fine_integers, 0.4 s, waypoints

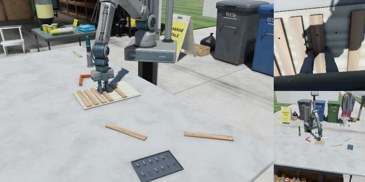R 577 -148 21, 0 0 -100, -63 77 0, 22. Base. Camera 1607 222 556, -88 -16 -44, -18 98 0
57654,-14844,2101,10568,-29547,21,2234,0,0,0

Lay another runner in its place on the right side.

57662,-14840,2089,10566,-29545,21,3734,-1,-4,2
